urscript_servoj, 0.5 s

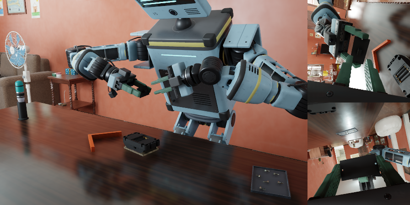R joints 114 47 -91 118 -45 29 123, 428 -3 200, -9 93 -35, -100 -9 0, 67. L joints 81 53 -50 128 -76 44 -118, 425 57 221, 9 -94 -34, -3 34 -94, 24. Torso joints 353. Base. Camera 1237 604 414, -80 -55 -25, -57 82 -1
servoj([1.9873, 0.8289, -1.5874, 2.0628, -0.7839, 0.5117, 2.1446]) # right
rq_move(99) # right
servoj([1.4198, 0.9222, -0.8658, 2.2347, -1.3298, 0.7651, -2.0634]) # left
rq_move(200) # left
set_torso([0.353])
set_base([0.000, 0.000, 0.0000])

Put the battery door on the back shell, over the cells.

servoj([1.9879, 0.8296, -1.5877, 2.0621, -0.7848, 0.5134, 2.1428]) # right
rq_move(123) # right
servoj([1.4121, 0.8938, -0.8870, 2.2348, -1.3725, 0.7430, -2.0423]) # left
